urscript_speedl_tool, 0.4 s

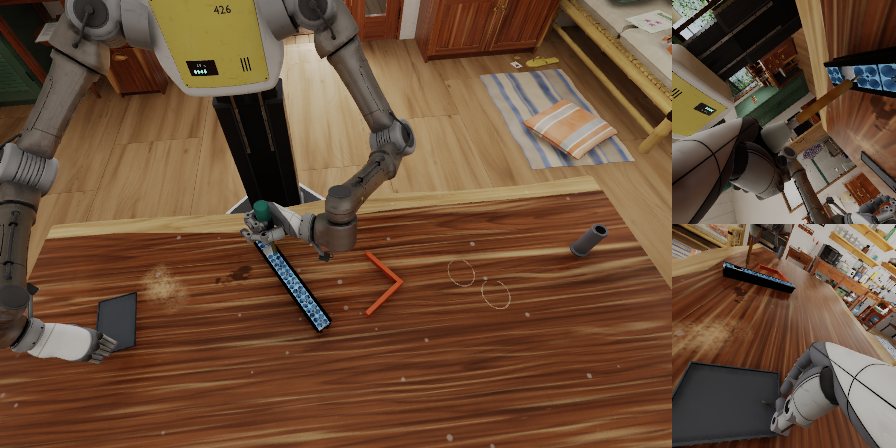R -574 833 227, -6 99 11, 98 8 -18, 0, tips 18 39 122, 19 62 123, 7 47 80, -11 43 71. L -237 675 426, -90 3 -44, 44 -3 -90, 0, tips 22 -64 115, 22 -41 73, 6 -40 72, -10 -37 66. Base. Camera 869, -2 83 56, 100 2 0

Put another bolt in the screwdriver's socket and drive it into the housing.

speedl(in_tool([-0.002, -0.001, 0.003, -0.01, -0.01, -0.02]), a=5) # right
rq_move(255) # right
set_thumb([0.000, 0.000, 0.000]) # right
set_index([0.000, 0.000, 0.000]) # right
set_middle([0.000, 0.000, 0.000]) # right
set_ring([0.000, 0.000, 0.000]) # right
speedl(in_tool([0.000, 0.000, 0.000, 0.00, 0.00, 0.00]), a=5) # left
rq_move(255) # left
set_thumb([0.000, 0.000, 0.000]) # left
set_index([0.000, 0.000, 0.000]) # left
set_middle([0.000, 0.000, 0.000]) # left
set_ring([0.001, -0.003, 0.000]) # left
set_base([0.000, 0.000, 0.000])
